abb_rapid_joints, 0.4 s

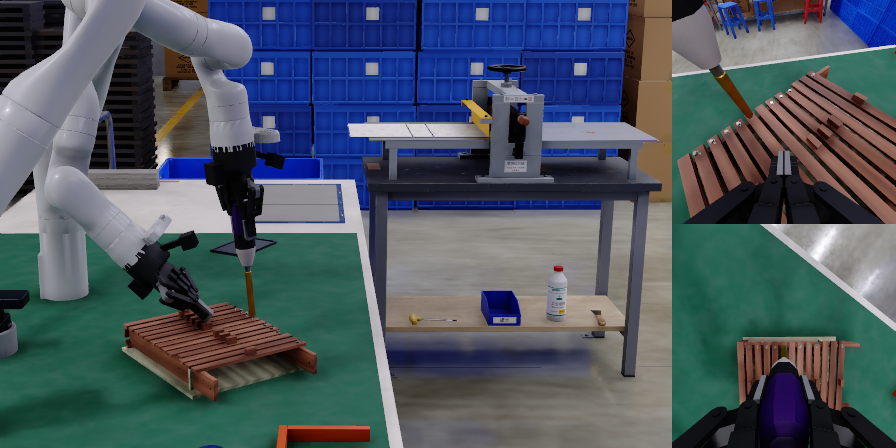R joints 24 35 -36 80 26 68 -28, 455 30 227, 10 2 -99, 57 -82 5, 34. L joints 59 43 -20 123 -87 -56 30, 380 -18 86, 71 0 -70, -9 -99 -9, 0. Camera 585 -1731 669, 2 97 -24, 100 -2 0
T_ROB_R: MoveAbsJ [23.8,35.4,-35.5,79.6,26.0,67.8,-27.5], vmax, fine, tool0;
T_ROB_R: g_MoveTo 33.6;
T_ROB_L: MoveAbsJ [59.3,43.1,-20.2,122.8,-86.8,-56.4,30.0], vmax, fine, tool0;
T_ROB_L: g_MoveTo 0.0;

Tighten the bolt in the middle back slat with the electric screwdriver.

T_ROB_R: MoveAbsJ [23.8,35.5,-35.5,79.9,26.1,67.5,-27.6], vmax, fine, tool0;
T_ROB_R: g_MoveTo 23.8;
T_ROB_L: MoveAbsJ [59.1,43.7,-20.2,122.6,-86.5,-56.1,30.0], vmax, fine, tool0;
T_ROB_L: g_MoveTo 0.2;
